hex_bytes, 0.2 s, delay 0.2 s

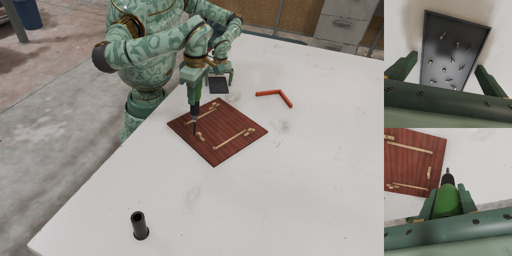R 11 509 700, -1 100 0, -44 0 -90, 37. L 139 779 1191, 0 100 0, 100 0 3, 110. Base. Camera 792, 0 68 74, 100 0 0

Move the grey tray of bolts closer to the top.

800800800800800800FE27FE804792800800800009800800800
